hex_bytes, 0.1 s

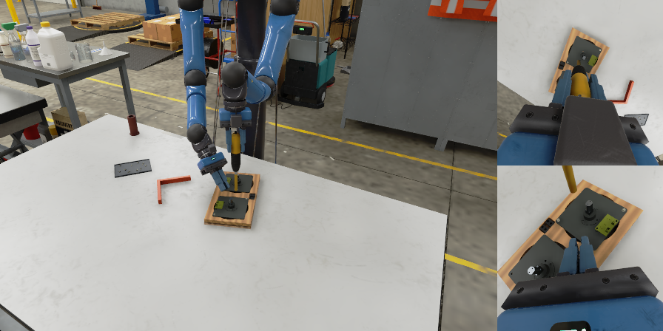R -85 734 965, 47 67 -58, -78 0 -63, 7. L -38 529 901, 1 98 -18, -99 -1 -12, 31. Base. Camera 791, 0 55 83, 100 -1 0

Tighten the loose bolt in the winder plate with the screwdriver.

81A7D7837800800800E827707637FB7D486C7DAFFF800800800
